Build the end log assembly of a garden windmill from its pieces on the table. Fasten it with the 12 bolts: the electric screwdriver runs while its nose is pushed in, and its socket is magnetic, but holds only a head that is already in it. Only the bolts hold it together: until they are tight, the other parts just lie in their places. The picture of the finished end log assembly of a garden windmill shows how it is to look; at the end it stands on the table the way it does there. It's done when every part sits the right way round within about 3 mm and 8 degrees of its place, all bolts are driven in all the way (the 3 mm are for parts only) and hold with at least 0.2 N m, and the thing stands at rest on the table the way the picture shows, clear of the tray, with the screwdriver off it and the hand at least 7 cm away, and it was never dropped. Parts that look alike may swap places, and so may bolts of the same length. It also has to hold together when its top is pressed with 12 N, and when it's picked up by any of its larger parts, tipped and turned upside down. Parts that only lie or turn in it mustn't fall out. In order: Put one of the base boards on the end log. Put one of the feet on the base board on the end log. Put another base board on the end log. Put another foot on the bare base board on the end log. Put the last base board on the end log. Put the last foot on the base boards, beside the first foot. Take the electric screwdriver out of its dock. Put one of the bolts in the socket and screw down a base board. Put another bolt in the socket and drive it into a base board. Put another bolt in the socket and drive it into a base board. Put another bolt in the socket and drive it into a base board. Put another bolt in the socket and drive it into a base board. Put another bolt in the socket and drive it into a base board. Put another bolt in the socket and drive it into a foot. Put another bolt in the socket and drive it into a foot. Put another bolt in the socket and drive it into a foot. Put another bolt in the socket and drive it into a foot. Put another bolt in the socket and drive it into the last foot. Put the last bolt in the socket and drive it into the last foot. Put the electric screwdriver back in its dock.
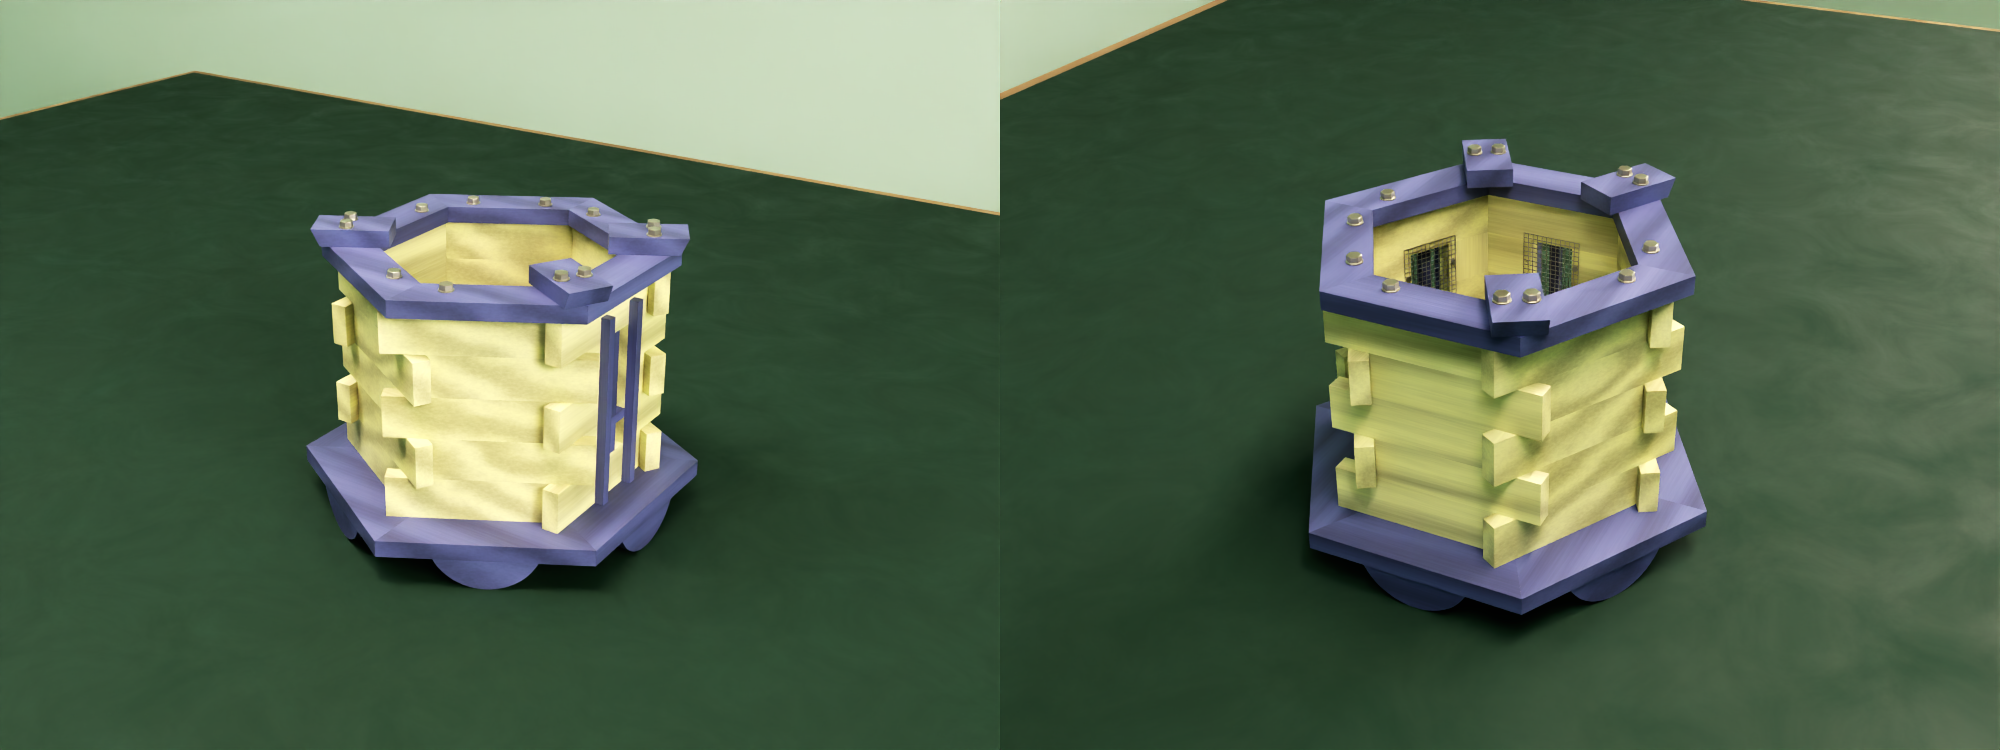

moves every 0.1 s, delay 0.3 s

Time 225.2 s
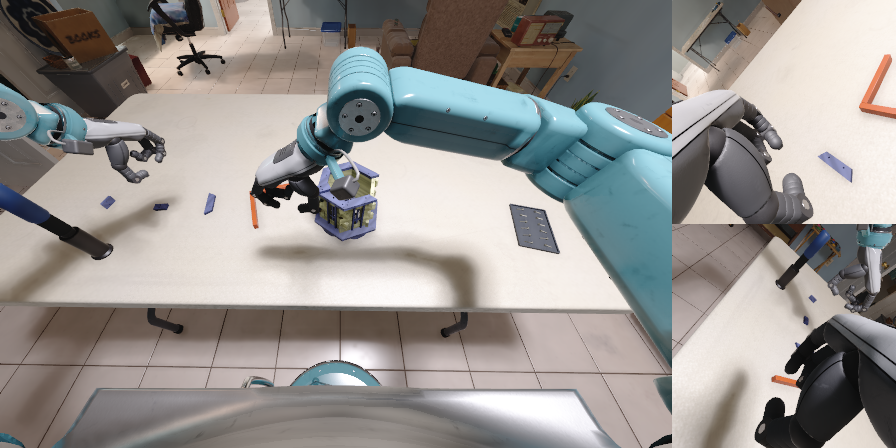C555 R483577312500600500402500518018t517523607i517570608m506543574e577541304 L404582343500600500482500402019t517476606i517429608m506456574e370534252 E500555

B510530500
B511536500
B513541500
B514546500
B516551500
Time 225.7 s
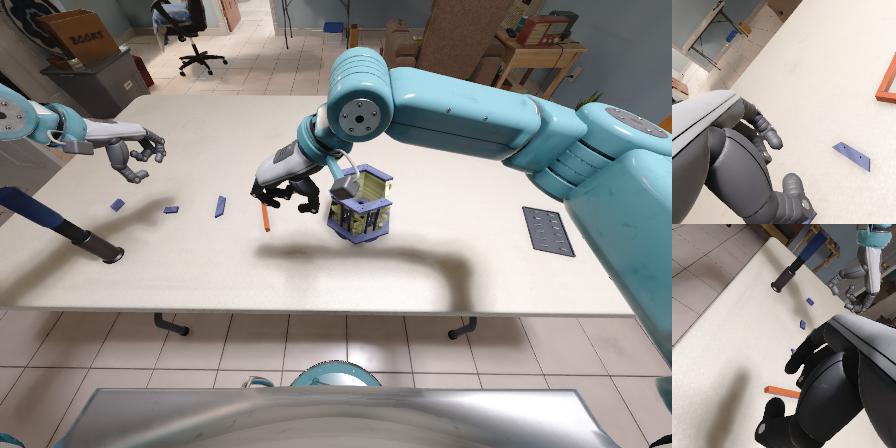C555 R477578316500600500402500519018t517523607i517570608m506543574e569543307 L399583346500600500481500402019t517476606i517429608m506456574e363536257 E500555

B517555499
B518558499
B519561500
B519564500
B520566500
